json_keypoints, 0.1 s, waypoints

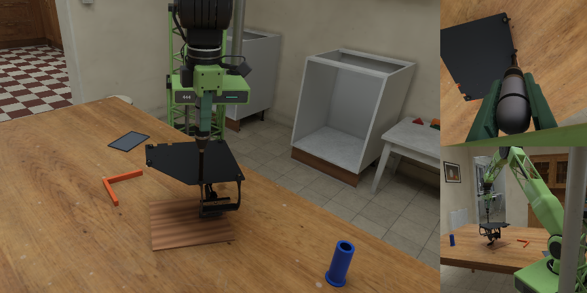R 942 -72 343, -1 1 -100, 99 12 -1, 31. Base. Camera 1568 -140 643, -86 15 -48, 14 99 5
{"arm": {"points": [942.9, -73.5, 463.4, 916.6, -75.5, 343.5, 967.6, -69.2, 343.3]}, "base": [0.0, 0.0, 0.000]}

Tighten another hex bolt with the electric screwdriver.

{"arm": {"points": [943.0, -73.5, 466.4, 932.2, -73.6, 346.5, 952.1, -71.2, 346.4]}, "base": [-0.2, -0.1, 0.001]}
